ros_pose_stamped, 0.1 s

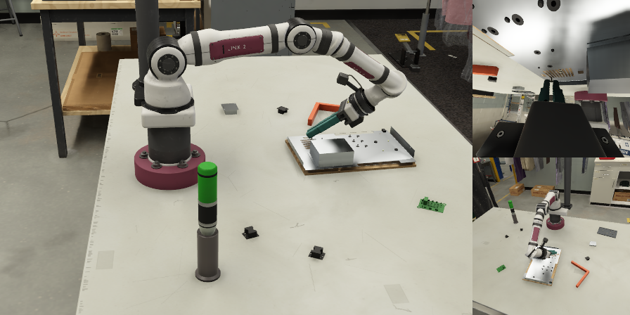R 372 114 801, -72 27 -64, -37 -93 1, 6. Camera 1 -1324 1496, 11 88 -47, 99 -11 2
pose: {position: {x: 0.3722, y: 0.1144, z: 0.8010}, orientation: {x: -0.890, y: 0.171, z: 0.417, w: 0.074}}
gripper: {position: 0.0062}

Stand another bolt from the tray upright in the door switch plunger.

pose: {position: {x: 0.3726, y: 0.1142, z: 0.7995}, orientation: {x: -0.890, y: 0.171, z: 0.417, w: 0.074}}
gripper: {position: 0.0036}
